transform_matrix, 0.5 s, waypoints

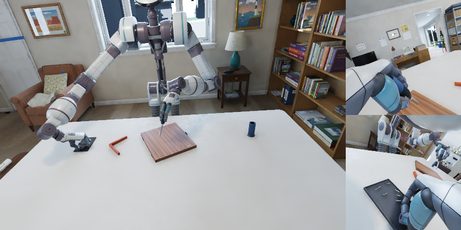R 576 -490 2, -11 10 -99, -38 92 14, 0, tips 24 50 133, 28 67 136, 9 55 93. L 545 60 179, 37 -31 -88, -92 2 -39, 21, tips 22 -36 153, 34 -79 154, 9 -76 154. Base. Camera 1546 199 760, -87 -7 -49, -4 100 -9
right matrix: -0.920 -0.378 -0.108 0.576 -0.388 0.916 0.102 -0.490 0.060 0.136 -0.989 0.002; gripper: 0.000; thumb: 0.024 0.050 0.133; index: 0.028 0.067 0.136; middle: 0.009 0.055 0.093
left matrix: -0.140 -0.919 0.368 0.545 -0.951 0.022 -0.308 0.060 0.275 -0.394 -0.877 0.179; gripper: 0.021; thumb: 0.022 -0.036 0.153; index: 0.034 -0.079 0.154; middle: 0.009 -0.076 0.154
base: 0.000 0.000 0.000

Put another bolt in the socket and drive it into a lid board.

right matrix: -0.920 -0.377 -0.109 0.576 -0.387 0.916 0.104 -0.489 0.061 0.138 -0.989 0.010; thumb: 0.025 0.052 0.132; index: 0.028 0.063 0.134; middle: 0.009 0.054 0.085
left matrix: -0.141 -0.919 0.368 0.545 -0.951 0.022 -0.308 0.060 0.275 -0.394 -0.877 0.180; gripper: 0.006; thumb: 0.026 -0.067 0.142; index: 0.030 -0.059 0.147; middle: 0.008 -0.066 0.149
